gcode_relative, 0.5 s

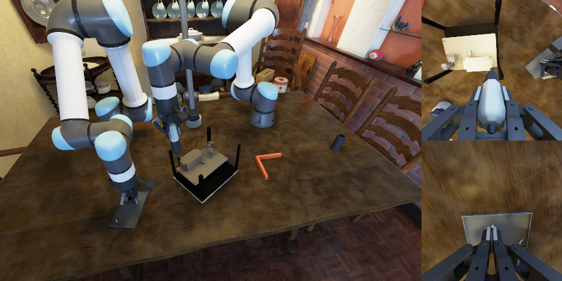R 513 -291 818, -1 -3 -100, 94 -33 0, 2. L 390 -114 1016, 0 3 -100, 50 -86 -3, 32. Camera 957 -89 1446, -74 15 -66, 20 98 0

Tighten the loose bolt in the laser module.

T1 G91 G1 X0.0 Y0.0 Z0.0 A0.0 B0.0 C0.0 S0.0
T2 G91 G1 X0.3 Y-0.6 Z34.5 A0.0 B0.0 C0.0 S22.5
